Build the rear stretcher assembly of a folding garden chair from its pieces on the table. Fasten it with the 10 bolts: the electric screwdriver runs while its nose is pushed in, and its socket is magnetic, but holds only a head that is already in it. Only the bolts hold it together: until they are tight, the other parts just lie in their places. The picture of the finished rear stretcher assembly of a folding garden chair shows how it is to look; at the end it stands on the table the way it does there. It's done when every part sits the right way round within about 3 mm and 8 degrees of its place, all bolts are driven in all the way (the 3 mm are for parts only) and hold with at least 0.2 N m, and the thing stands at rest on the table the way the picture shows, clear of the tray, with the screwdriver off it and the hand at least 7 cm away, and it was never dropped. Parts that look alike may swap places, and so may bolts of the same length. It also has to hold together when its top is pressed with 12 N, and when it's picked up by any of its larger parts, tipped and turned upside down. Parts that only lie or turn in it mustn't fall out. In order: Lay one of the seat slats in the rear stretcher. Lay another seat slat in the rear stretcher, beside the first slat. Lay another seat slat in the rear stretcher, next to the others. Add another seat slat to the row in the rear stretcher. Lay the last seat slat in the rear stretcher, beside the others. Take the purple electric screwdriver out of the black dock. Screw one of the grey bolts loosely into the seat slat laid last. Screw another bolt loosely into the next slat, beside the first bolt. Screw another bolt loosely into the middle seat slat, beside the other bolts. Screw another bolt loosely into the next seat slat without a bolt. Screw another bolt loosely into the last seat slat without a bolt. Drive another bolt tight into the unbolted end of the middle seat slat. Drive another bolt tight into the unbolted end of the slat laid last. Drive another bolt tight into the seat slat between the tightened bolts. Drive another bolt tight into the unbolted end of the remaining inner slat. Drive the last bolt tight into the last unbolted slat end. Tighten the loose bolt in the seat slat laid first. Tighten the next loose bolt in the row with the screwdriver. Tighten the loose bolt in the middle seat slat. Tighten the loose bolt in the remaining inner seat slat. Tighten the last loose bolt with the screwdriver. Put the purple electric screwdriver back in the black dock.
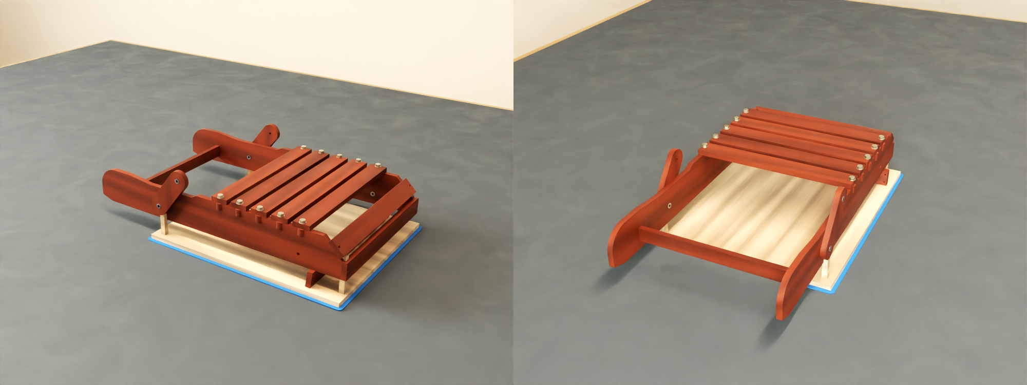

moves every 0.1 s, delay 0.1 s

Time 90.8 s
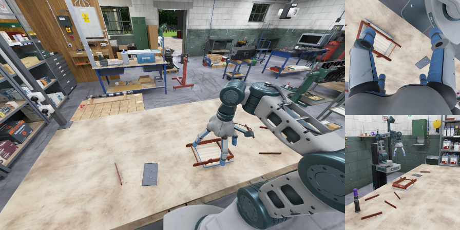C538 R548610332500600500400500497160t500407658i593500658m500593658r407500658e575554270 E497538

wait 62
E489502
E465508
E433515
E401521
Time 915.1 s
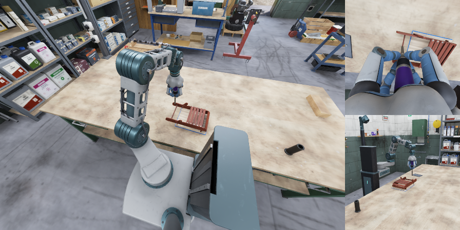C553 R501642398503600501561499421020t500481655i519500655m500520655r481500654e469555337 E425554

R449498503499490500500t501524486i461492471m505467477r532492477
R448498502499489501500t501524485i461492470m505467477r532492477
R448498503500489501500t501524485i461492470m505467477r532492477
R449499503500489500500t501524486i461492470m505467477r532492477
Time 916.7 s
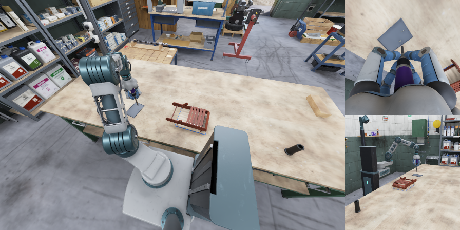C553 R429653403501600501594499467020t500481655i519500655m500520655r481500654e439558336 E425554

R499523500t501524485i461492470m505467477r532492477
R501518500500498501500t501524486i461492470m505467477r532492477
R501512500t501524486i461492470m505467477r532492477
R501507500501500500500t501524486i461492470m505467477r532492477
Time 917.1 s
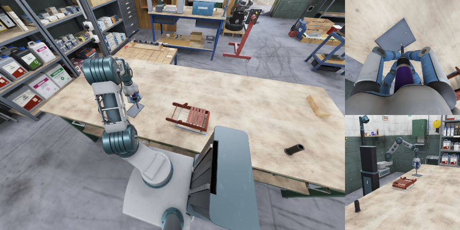C553 R428663403501600501596499471020t500481655i519500655m500520655r481500654e437561340 E425554

R500502500t501524486i461492470m505467477r532492477
Rt501524486i461492470m505467477r532492477
Rt501524486i461492470m505467477r532492478
Rt501524486i461492470m505467477r532492478
Rt501524486i461492470m505467477r532492477
Rt501524486i461492470m505467477r532492477
Rt501524486i461492470m505467477r532492478
Rt501524486i461492470m505467477r532492478
Rt501524486i461492470m505467477r532492478
Rt501524486i461492470m505467477r532492478
Rt501524486i461492470m505467477r532492478
Rt501524486i461492470m505467477r532492478
Rt501524486i461492470m505467477r532492478
Rt501524486i461492470m505467477r532492478
Rt501524486i461492470m505467477r532492478
Rt501524486i461492470m505467477r532492478
Rt501524486i461492470m505467477r532492478
Rt501524486i461492470m505467477r532492478
Rt501524486i461492470m505467477r532492478
Rt501524486i461492470m505467477r532492478
Rt501524486i461492470m505467477r532492478
Rt501524486i461492470m505467477r532492478
Rt501524486i461492470m505467477r532492478
Rt501524486i461492471m505467477r532492478
Rt501524486i461492471m505467477r532492478
Rt501524486i461492470m505467477r532492478
Rt501524486i460492470m505467477r532492478
Rt501524486i461492470m505467477r532492478
Rt501524486i461492471m505467477r532492478
Rt501524486i461492471m505467477r532492478
Rt501524486i461492471m505467477r532492478
Rt501524486i461492471m505467477r532492478
Rt501524485i461492470m505467476r532492477
Rt501524485i461492470m505467476r532492477
Rt501524486i461492471m505467477r532492478
Rt501524486i461492471m505467477r532492478
Rt501524486i461492471m505467477r532492478
Rt501524485i461492470m505467476r532492477
Rt501524485i461492470m505467476r532492477
Rt501524486i461492471m505467477r532492478
Rt501524486i461492471m505467477r532492478
Rt501524486i461492471m505467477r532492478
Rt501524485i461493470m505467476r532492477
Rt501524485i461493470m505467476r532492477
Rt501524486i461493471m505467477r532492478
Rt501524486i461492471m505467477r532492478
Rt501524486i461493471m505467477r532492478
Rt501524485i461493470m505467476r532492477
Rt501524485i461493470m505467476r532492477
Rt501524486i461493471m505467477r532492478
Rt501524486i461493471m505467477r532492478
Rt501524486i461493471m505467477r532492478
Rt501524485i461493470m505467476r532492477
Rt501524485i461493470m505467476r532492477
Rt501524486i461493471m505467477r532492478
Rt501524486i461493471m505467477r532492478
Rt501524486i461493471m505467477r532492478
Rt501524485i461493470m505467476r532492477
Rt501524485i461493470m505467476r532492477
Rt501524486i461493471m505467477r532492478
Rt501524486i461493471m505467477r532492478
Rt501524486i461493471m505467477r532492478
Rt501524485i461493470m505467476r532492477
Rt501524485i461493470m505467476r532492477
Rt501524486i461493471m505467477r532492478
R499500500t501524486i461493471m505467477r532492478
R496502502t501524486i461493471m505467477r532492478
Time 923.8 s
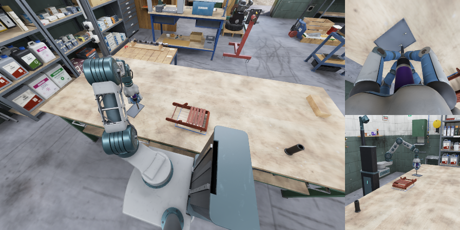C553 R428664403501600502596499471020t500481655i519500655m500520655r481500654e437562341 E425554

R494503503t501524485i461493470m505467476r532492477
R496503502t501524485i461493470m505467476r532492477
R498503501t501524486i461493471m505467477r532492478
R500502500t501524486i461493471m505467477r532492478
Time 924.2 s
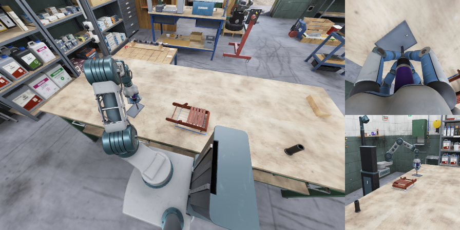C553 R426666404501600502596499471020t500481655i519500655m500520655r481500654e436563342 E425554

R500502500500498500500t501524486i461493471m505467477r532492478
R501501499500491500500t501524485i461493470m505467476r532492477
R501501499500483500500t501524486i461493471m505467477r532492478
R501500499500476500500t501524486i461493471m505467477r532492478
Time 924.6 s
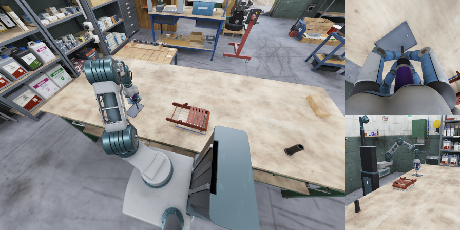C553 R426666404501600502597499476020t500481655i519500655m500520655r481500654e436563342 E425554

R501500500500471500500t501524486i461493471m505467477r532492478
R501501500500467500500t501524486i461493471m505466477r532492478
R501501500500464500500t501524486i461493471m505466477r532492478
R501501500500461500500t501524486i461493471m505466477r532492478
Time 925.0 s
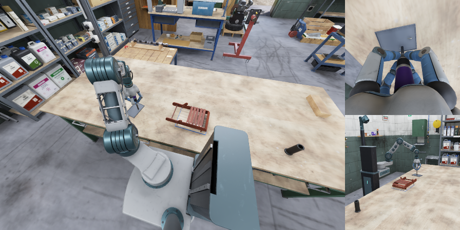C553 R427666404500600502598499517020t500481655i519500655m500520655r481500654e437562343 E425554

R501501500500460500500t501524486i461493471m505466477r532492478
R501501499500459500500t501524486i461493471m505466477r532492478
R501500499500459500500t501524486i461493471m505466477r532492478
R501500499499461500500t501524486i461493471m505466477r532492478
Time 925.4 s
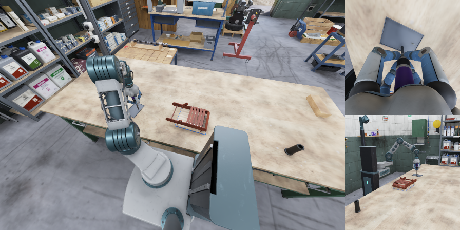C553 R427666404499600502572499569020t500481655i519500655m500520655r481500654e439561343 E425554

R501500500499463499500t501524485i461493470m505466476r532492477
R500500500500466500500t501524485i461493470m505466476r532492477
R500500500500470500500t501524486i461493471m505466477r532492478
R501500500500475500500t501524486i461493471m505466477r532492478
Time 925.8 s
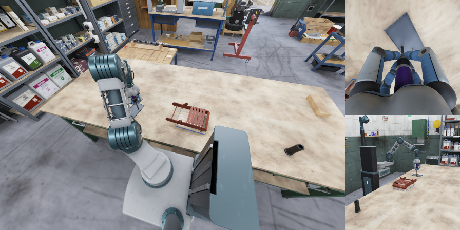C553 R427666403498600501524500597020t500481655i519500655m500520655r481500654e441561344 E425554

R501499501500482500500t501524486i461493471m505466477r532492478
R500498500500490500500t501524486i461493471m505466477r532492478
R500497500t501524486i461493470m505466476r532492478
R499496500t501524486i460493470m505466477r532492478
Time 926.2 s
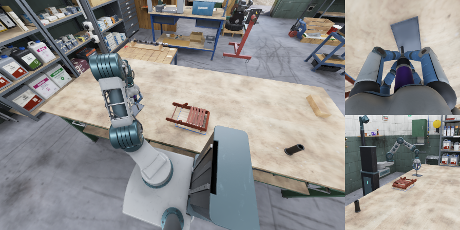C553 R427666403498600500496500600020t500481655i519500655m500520655r481500654e441560345 E425554

R498495501t501524486i461493470m505466476r532492478
R496497503t501524485i461493470m505466476r532492477
R495498504t501524485i461493470m505466476r532492477
R495499504t501524485i461493470m505466476r532492477
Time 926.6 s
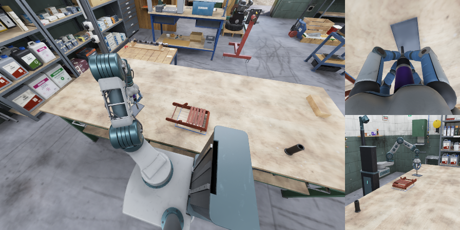C553 R427665404498600500496500600020t500481655i519500655m500520655r481500654e441560345 E425554

R496500502t501524486i461493471m505466477r532492478
Rt501524486i461493471m505466477r532492478
R499499500t501524486i461493470m505466476r532492478
Rt501524486i461493470m505466476r532492478
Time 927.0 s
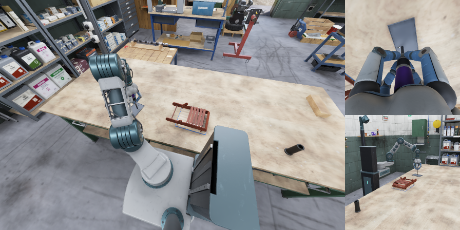C553 R425665405498600500496500600020t500481655i519500655m500520655r481500654e440561346 E425554

Rt501524486i461493470m505466476r532492478
Rt501524485i461493470m505466476r532492477
Rt501524485i461493470m505466476r532492477
Rt501524485i461493470m505466476r532492477
Rt501524486i461493470m505466476r532492478
Rt501524486i461493470m505466476r532492478
Rt501524486i461493470m505466476r532492478
Rt501524485i461493470m505466476r532492477
Rt501524485i461493470m505466476r532492477
Rt501524486i461493470m505466476r532492478
Rt501524486i461493470m505466476r532492478
Rt501524486i461493470m505466476r532492478
Rt501524486i461493470m505466476r532492478
Rt501524486i461493470m505466476r532492478
Rt501524486i461493470m505466476r532492478
Rt501524486i461493470m505466476r532492478
Rt501524486i461493470m505466476r532492478
Rt501524486i461493470m505466476r532492478
Rt501524486i461493470m505466476r532492478
Rt501524486i461493470m505466476r532492478
Rt501524486i461493470m505466476r532492478
Rt501524486i461493470m505466476r532492478
Rt501524486i461493470m505466476r532492478
Rt501524486i461493470m505466476r532492478
Rt501524486i461493470m505466476r532492478
Rt501524486i461493470m505466476r532492478
Rt501524486i461493471m505466476r532492478
Rt501524486i461493471m505466476r532492478
Rt501524486i461493470m505466476r532492478
Rt501524486i461493470m505466476r532492478
Rt501524486i461493470m505466476r532492478
Rt501524486i461493471m505466476r532492478
Rt501524486i461493471m505466476r532492478
Rt501524486i461493470m505466476r532492478
Rt501524486i461493470m505466476r532492478
R500499499t501524486i461493470m505466476r532492478
R500499498t501524486i461493471m505466476r532492478
R500500498t501524486i461493471m505466476r532492478
R500501499t501524486i461493470m505466476r532492478
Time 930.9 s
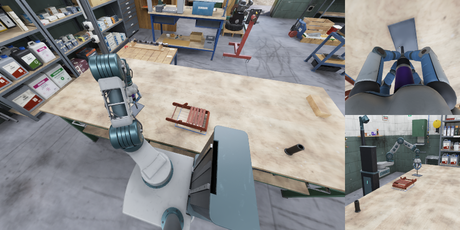C553 R425665405498600500496500600020t500481655i519500655m500520655r481500654e440561345 E425554

R501502500t501524486i461493470m505466476r532493478
R501502500t501524486i461493470m505466476r532493478
R502501500t501524486i461493471m505466476r532493478
R503499499t501524486i461493471m505466476r532493478
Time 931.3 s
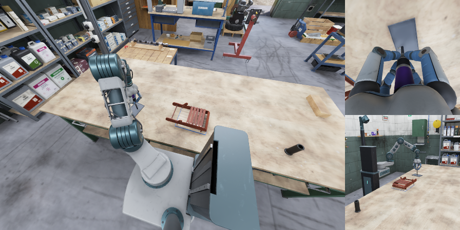C553 R425666405498600500496500600020t500481655i519500655m500520655r481500654e440561346 E425554

R504499499t501524486i461493470m505466476r532493478e498500497
R505499498t501524486i461493470m505466476r532493478
R504498498t501524486i461493470m505466476r532493478
R504497500t501524486i461493471m505466476r532493478
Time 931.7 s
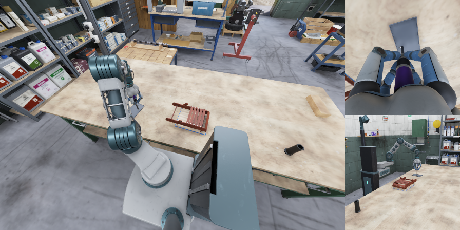C553 R427667404498600500496500600020t500481655i519500655m500520655r481500654e440562345 E425554

R503496501t501524486i461493471m505466476r532493478
R502496499t501524486i461493471m505466476r532493478
R502496499t501524486i461493471m505466476r532493478
R502497499t501524486i461493471m505466476r532493478
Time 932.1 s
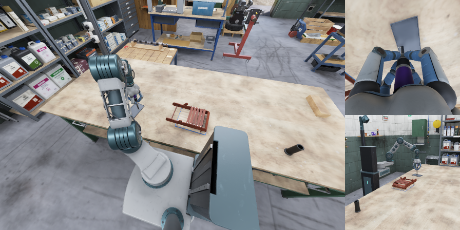C553 R428666404498600500496499600020t500481655i519500655m500520655r481500654e441561344 E425554

R503497498t501524486i461493471m505466476r532493478
R503497498t501524486i461493471m505466476r532493478
R503498498t501524486i461493471m505466476r532493478
R503499498t501524486i461493471m505466476r532493478
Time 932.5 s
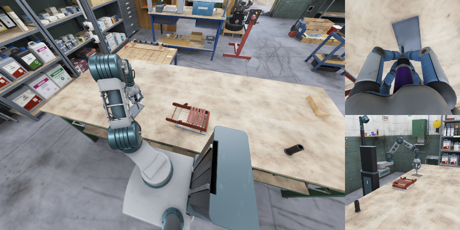C553 R429665404498600500496499600020t500481655i519500655m500520655r481500654e441560344 E425554

R503499498t501524486i461493471m505466476r532493478
R503499498t501524486i461493471m505466476r532493478
Rt501524486i461493471m505466476r532493478
R501500500t501524486i461493471m505466476r532493478
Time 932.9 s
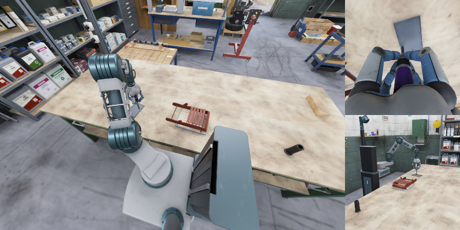C553 R430664403498600500496499600020t500481655i519500655m500520655r481500654e442560343 E425554

R500499500t501524486i461493470m505466476r532493478
R500498500t501524486i461493470m505466476r532493478
R501497500t501524486i461493470m505466476r532493478
R501496500t501524486i461493471m505466476r532493478
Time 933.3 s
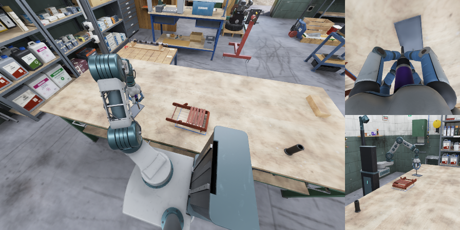C553 R430664403498600500496500600020t500481655i519500655m500520655r481500654e442560343 E425554

R503496501t501524486i461493471m505466476r532493478
R505496502t501524485i461493470m505466475r532493477
R507497502t501524486i461493470m505466476r532493478
R506497501t501524486i461493471m505466476r532493478
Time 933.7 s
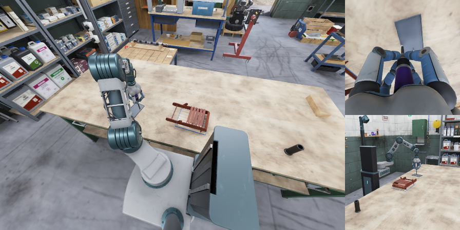C553 R431663403498600500496500600020t500481655i519500655m500520655r481500654e443559343 E425554

R504498500t501524486i461493471m505466476r532493478
Rt501524485i461493470m505466475r532493477
Rt501524486i461493470m505466476r532493478
Rt501524486i461493471m505466476r532493478
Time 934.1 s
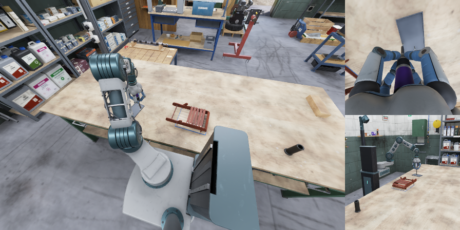C553 R433662403498600500496500600020t500481655i519500655m500520655r481500654e443559343 E425554

Rt501524486i461493471m505466476r532493478
Rt501524485i461493470m505466475r532493477
Rt501524486i461493470m505466476r532493478
Rt501524485i461493470m505466475r532493477
Rt501524486i461493471m505466476r532493478
Rt501524486i461493471m505466476r532493478
Rt501524485i461493470m505466475r532493477
Rt501524486i461493470m505466476r532493478
Rt501524485i461493470m505466475r532493477
Rt501524486i461493471m505466476r532493478
Rt501524486i461493471m505466476r532493478
Rt501524485i461493470m505466475r532493477
Rt501524486i461493470m505466476r532493478
Rt501524485i461493470m505466475r532493477
Rt501524486i461493471m505466476r532493478
Rt501524485i461493470m505466475r532493477
Rt501524485i461493470m505466475r532493477
Rt501524485i461493470m505466475r532493477
Rt501524486i461493471m505466476r532493478
Rt501524486i461493471m505466476r532493478
Rt501524485i461493470m505466475r532493477
Rt501524486i461493470m505465475r532493478
Rt501524485i461493470m505465475r532493477
Rt501524485i461493470m505466475r532493477
Rt501524485i461493470m505466475r532493477
Rt501524486i461493471m505465476r532493478
Rt501524486i461493471m505465476r532493478
Rt501524486i461493470m505465475r532493478
Rt501524486i461493470m505465475r532493478
Rt501524486i461493470m505465475r532493478
Rt501524485i461493470m505465475r532493477
Rt501524485i461493470m505465475r532493477
Rt501524486i461493470m505465475r532493478
Rt501524486i461493470m505465475r532493478
Rt501524486i461493470m505465475r532493478
Rt501524485i461493470m505465475r532493477
Rt501524485i461493470m505465475r532493477
Rt501524486i461493470m505465475r532493478
Rt501524486i461493470m505465475r532493478
Rt501524486i461493470m505465475r532493478
Rt501524486i461494470m505465475r532493478
Rt501524486i461494470m505465475r532493478
Rt501524486i461494470m505465475r532493478
Rt501524486i461494470m505465475r532493478
Rt501524486i461494470m505465475r532493478
R499500500t501524486i461494470m505465475r532493478
R496502498t501524486i461494470m505465475r532493478
R494502497t501524486i461494470m505465475r532493478
R494501496t501524486i461494470m505465475r532493478
R496500497t501524486i461494470m505465475r532493478
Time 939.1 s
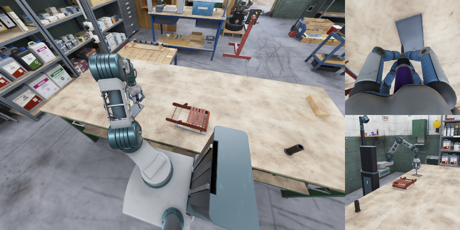C553 R432663403498600500496500600020t500481655i519500655m500520655r481500654e443559343 E425554

R498500498t501524486i461494470m505465475r532493478
R499500499t501524486i461494470m505465475r532493478
Rt501524486i461494470m505465475r532493478
Rt501524486i461494470m505465475r532493478
Rt501524486i461494470m505465475r532493478
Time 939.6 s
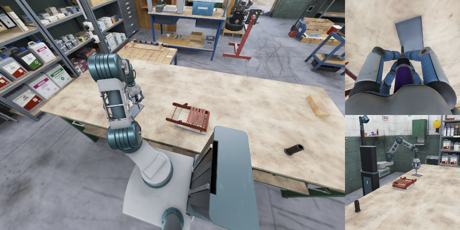C553 R431664402498600500496500600020t500481655i519500655m500520655r481500654e442559342 E425554

Rt501524486i461494470m505465475r532493478
Rt501524486i461494470m505465475r532493478
Rt501524486i461494470m505465475r532493478
Rt501524486i461494470m505465475r532493478
Rt501524486i461494470m505465475r532493478
R501499501t501524486i461494470m505465475r532493478
Rt501524486i461494471m505465475r532493478
Rt501524486i461494471m505465475r532493478
Rt501524486i461494470m505465475r532493478
Rt501524486i461494470m505465475r532493478
Rt501524486i461494470m505465475r532493478
Rt501524486i461494471m505465475r532493478
Rt501524486i461494471m505465475r532493478
Rt501524486i461494470m505465475r532493478
R500499499t501524486i461494470m505465475r532493478
Rt501524486i461494470m505465475r532493478
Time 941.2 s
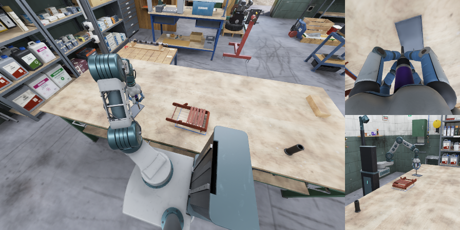C553 R431664402498600500496500600020t500481655i519500655m500520655r481500654e442559342 E425554

Rt501524486i461494471m505465475r532493478
Rt501524486i461494471m505465475r532493478
Rt501524486i461494471m505465475r532493478
Rt501524486i461494471m505465475r532493478
Rt501524486i461494471m505465475r532493478
Rt501524486i461494471m505465475r532493478
Rt501524486i461494471m505465475r532493478
Rt501524486i461494471m505465475r532493478
Rt501524486i461494471m505465475r532493478
Rt501524486i461494471m505465475r532493478
Rt501524486i461494471m505465475r532493478
Rt501524486i461494471m505465475r532493478
Rt501524486i461494471m505465475r532493478
Rt501524486i461494471m505465475r532493478
Rt501524486i461494471m505465475r532493478
Rt501524486i461494471m505465475r532493478
Rt501524486i461494471m505465475r532493478
Rt501524486i461494471m505465475r532493478
Rt501524486i461494471m505465475r532493478
Rt501524486i461494471m505465475r532493478
Rt501524486i461494471m505465475r532493478
Rt501524486i461494471m505465475r532493478
Rt501524486i461494471m505465475r532493478
Rt501524486i461494471m505465475r532493478
Rt501524486i461494471m505465475r532493478
Rt501524486i461494471m505465475r532493478
Rt501524486i461494471m505465475r532493478
Rt501524486i461494471m505465475r532493478
Rt501524486i461494471m505465475r532493478
Rt501524486i461494471m505465475r532493478
Rt501524486i461494471m505465475r532493478
Rt501524486i461494471m505465475r532493478
Rt501524486i461494471m505465475r532493478
Rt501524486i461494471m505465475r532493478
Rt501524486i461494471m505465475r532493478
Rt501524486i461494471m505465475r532493478
Rt501524486i461494471m505465475r532493478
Rt501524486i461494471m505465475r532493478
Rt501524486i461494471m505465475r532493478
Rt501524486i461494471m505465475r532493478
Rt501524486i461494471m505465475r532493478
R501499500t501524486i461494471m505465475r532493478
Rt501524486i461494471m505465475r532493478
Rt501524486i461494471m505465475r532493478
Rt501524486i461494471m505465475r532493478
Rt501524486i461494471m505465475r532493478
Rt501524486i461494471m505465475r532493478
Rt501524486i461494471m505465475r532493478
Rt501524486i461494471m505465475r532493478
Rt501524486i461494471m505465475r532493478
Rt501524486i461494471m505465475r532493478
Rt501524486i461494471m505465475r532493478
Rt501524486i461494471m505465475r532493478
Rt501524486i461494471m505465475r532493478
Rt501524486i461494471m505465475r532493478
Rt501524485i461494470m505465474r532493477
Rt501524485i461494470m505465474r532493477
Rt501524486i461494471m505465475r532493478
Rt501524486i461494471m505465475r532493478
Rt501524486i461494471m505465475r532493478
Rt501524485i461494470m505465474r532494477
Rt501524485i461494470m505465474r532494477
Rt501524486i461494471m505465475r532494478
Rt501524486i461494471m505465475r532494478
Rt501524486i461494471m505465475r532494478
Rt501524485i461494470m505465474r532494477
Rt501524485i461494470m505465474r532494477
Rt501524486i461494471m505465475r532494478
Rt501524486i461494471m505465475r532494478
Rt501524486i461494471m505465475r532494478
Rt501524485i461494470m505465474r533494477
Rt501524485i461494470m505465474r533494477
Rt501524486i461494471m505465475r532494478
Rt501524486i461494471m505465475r532494478
Rt501524486i461494471m505465475r532494478
Rt501524485i461494470m505465474r533494477
Rt501524485i461494470m505465474r533494477
Rt501524486i461494471m505465475r532494478
Rt501524486i461494471m505465475r532494478
Rt501524486i461494471m505465475r532494478
Rt501524485i461494470m505465474r533494477
Rt501524485i461494470m505465474r533494477
Rt501524485i461494470m505465474r533494477
Rt501524486i461494470m505465474r532494477
Rt501524486i461494470m505465474r532494477
R500499499t501524486i461494470m505465474r533494477
Rt501524486i461494471m505465475r533494478
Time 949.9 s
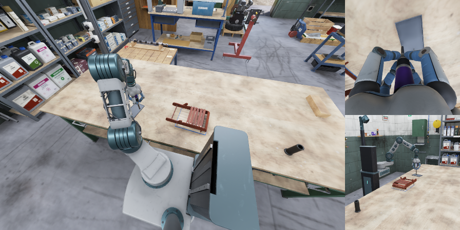C553 R431664402498600500496500600020t500481655i519500655m500520655r481500654e442559342 E425554

Rt501524486i461494471m505465475r533494478
Rt501524485i461494470m505465474r533494477
Rt501524485i461494470m505465474r533494477
Rt501524485i461494470m505465474r533494477
Rt501524485i461494470m505465474r533494477
Rt501524486i461494470m505465474r533494477
Rt501524486i461494470m505465474r533494477
Rt501524485i461494470m505465474r533494477
Rt501524485i461494470m505465474r533494477
Rt501524486i461494471m505465474r533494477
Rt501524486i461494471m505465474r533494477
Rt501524486i461494471m505465474r533494477
Rt501524485i461494470m505465474r533494477
Rt501524485i461494470m505465474r533494477
Rt501524486i461494471m505465474r533494477
Rt501524486i461494471m505465474r533494477
Rt501524486i461494471m505465474r533494477
Rt501524486i461494471m505465474r533494477
Rt501524486i461494471m505465474r533494477
Rt501524486i461494471m505465474r533494477
Rt501524486i461494471m505465474r533494477
Rt501524486i461494471m505465474r533494477
Rt501524486i461494471m505465474r533494477
Rt501524486i461494471m505465474r533494477
Rt501524486i461494471m505465474r533494477
Rt501524486i461494471m505465474r533494477
Rt501524486i461494471m505465474r533494477
Rt501524486i461494471m505465474r533494477
Rt501524486i461494471m505465474r533494477
Rt501524486i461494471m505465474r533494477
Rt501524486i461494471m505465474r533494477
Rt501524486i461494471m505465474r533494477
Rt501524486i461494471m505464474r533494477
Rt501524486i461494471m505464474r533494477
Rt501524486i461494471m505465474r533494477
Rt501524486i461494471m505465474r533494477
Rt501524486i461494471m505464474r533494477
Rt501524486i461494471m505464474r533494477
Rt501524486i461494471m505464474r533494477
Rt501524486i461494471m505464474r533494477
Rt501524486i461494471m505464474r533494477
R499499500t501524486i461494471m505464474r533494477
Rt501524486i461494471m505464474r533494477
Rt501524486i461494471m505464474r533494477
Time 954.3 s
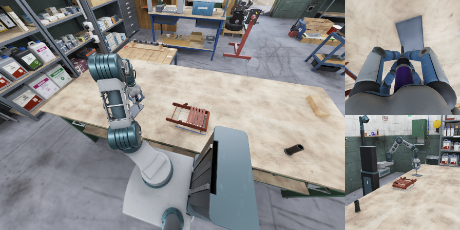C553 R431664402498600500496500600020t500481655i519500655m500520655r481500654e442559342 E425554

Rt501524486i461494471m505464474r533494477
Rt501524486i461494471m505464474r533494477
Rt501524486i461494471m505464474r533494477
Rt501524486i461494471m505464474r533494477
Rt501524486i461494471m505464474r533494477
Rt501524486i461494471m505464474r533494477
Rt501524486i461494471m505464474r533494477
Rt501524486i461494471m505464474r533494477
Rt501524486i461494471m505464474r533494477
Rt501524486i461494471m505464474r533494477
Rt501524486i461494471m505464474r533494477
Rt501524486i461494471m505464474r533494477
Rt501524486i461494471m505464474r533494477
Rt501524486i461494471m505464474r533494477
Rt501524486i461494471m505464474r533494477
Rt501524486i461494471m505464474r533494477
Rt501524486i461494471m505464474r533494477
Rt501524486i461494471m505464474r533494477
R501499500t501524486i461494471m505464474r533494477
Rt501524486i461494471m505464474r533494477
Rt501524486i461494471m505464474r533494477
Rt501524486i461494471m505464474r533494477
Rt501524486i461494471m505464474r533494477
Rt501524486i461494471m505464474r533494477
Rt501524486i461494471m505464474r533494477
Rt501524486i461494471m505464474r533494477
Rt501524486i461494471m505464474r533494477
Rt501524486i461494471m505464474r533494477
Rt501524486i461494471m505464474r533494477
Rt501524486i461494471m505464474r533494477
Rt501524486i461494471m505464474r533494477
Rt501524486i461494471m505464474r533494477
Rt501524486i461494471m505464474r533494477
Rt501524486i461494471m505464474r533494477
Rt501524486i461494471m505464474r533494477
Rt501524486i461494471m505464474r533494477
Rt501524486i461494471m505464474r533494477
Rt501524486i461494471m505464474r533494477
R500502500t501524486i461494471m505464474r533494477
R499504500500497500500t501524486i461494471m505464474r533494477
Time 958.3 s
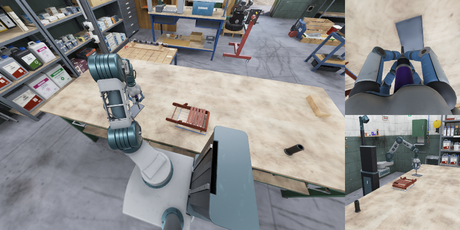C553 R431664402498600500496500600020t500481655i519500655m500520655r481500654e442559342 E425554

R499502501500479500500t501524486i461494471m505464474r533494477
R500498501500459500500t501523487i461495471m505464474r533494477
R500498500500450500500t501524486i461495471m505464474r533494477
R500498499500456500500t501524486i461495471m505464474r533494477
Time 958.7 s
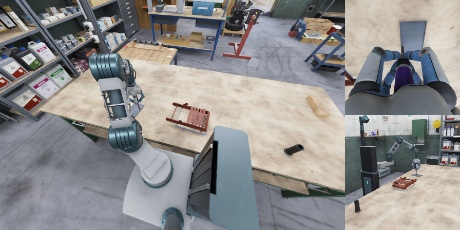C553 R431665402498600500466500594020t500481655i519500655m500520655r481500654e443559344 E425554

R500499499500491500500t501525485i461495471m505464474r533494477
R500499500500530500500t501524486i461495471m505464474r533494477
R499499500500548500500t501524486i461495471m505464474r533494477
R499499499500548499500t501524486i461495471m505464474r533494477
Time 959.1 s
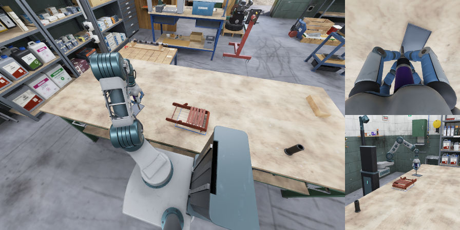C553 R431665402498600499452500588020t500481655i519500655m500520655r481500654e443559344 E425554

R500500500500530500500t501524486i461495471m505464474r533494477
R501500500500511500500t501524486i461495471m505464474r533494477
Rt501524486i461495471m505464474r533494477
Rt501524486i461495471m505464474r533494477
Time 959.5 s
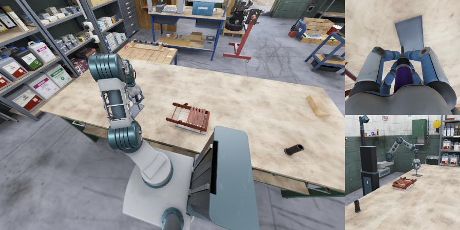C553 R431665402498600500497500600020t500481655i519500655m500520655r481500654e442560343 E425554

Rt501524486i461495471m505464474r533494477
Rt501524486i461495471m505464474r533494477
Rt501524486i461495471m505464474r533494477
Rt501524486i461495471m505464474r533494477
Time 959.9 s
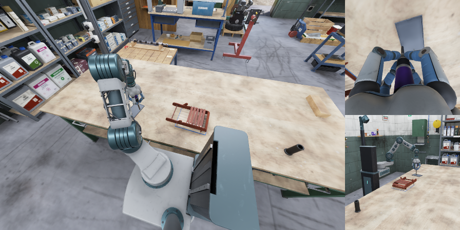C553 R431665402498600500496500600020t500481655i519500655m500520655r481500654e442560343 E425554

Rt501524486i461495471m505464474r533494477
R500500500t501524486i461495471m505464474r533494477
Rt501524486i461495471m505464474r533494477
R500501499t501524486i461495471m505464474r533494477
Rt501524486i461495471m505464474r533494477
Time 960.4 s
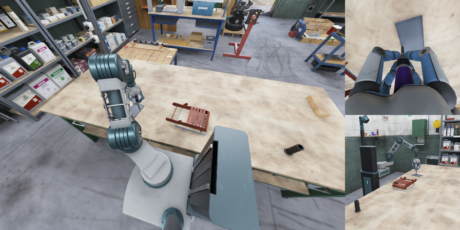C553 R431665402498600500496500600020t500481655i519500655m500520655r481500654e442560343 E425554

Rt501524486i461495471m505464474r533494477
Rt501524486i461495471m505464474r533494477
Rt501524486i461495471m505464474r533494477
Rt501524486i461495471m505464474r533494477
Rt501524486i461495471m505464474r533494477
Rt501524486i461495471m505464474r533494477
Rt501524486i461495471m505464474r533494477
R500500500t501524486i461495471m505464474r533494476
Rt501524486i461495471m505464474r533494476
Rt501524485i461495471m505464474r533494476
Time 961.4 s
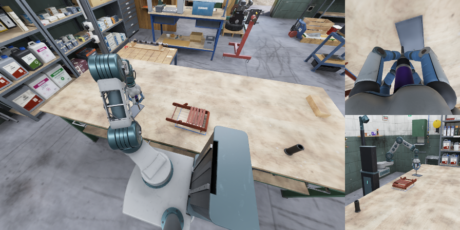C553 R431665402498600500496500600020t500481655i519500655m500520655r481500654e442560343 E425554

Rt501524486i461495471m504464474r533494477
Rt501524486i461495471m504464474r533494477
Rt501524486i461495471m504464474r533494477
Rt501524486i461495471m504464474r533494476
Rt501524486i461495471m504464474r533494476
Rt501524486i461495471m504464474r533494477
R500499500t501524486i461495471m504464474r533494477
R500495500t501524486i461495471m504464474r533494476
R500490500t501524485i461495471m504464474r533494476
R500483500500501500500t501524485i461495471m504464474r533494476
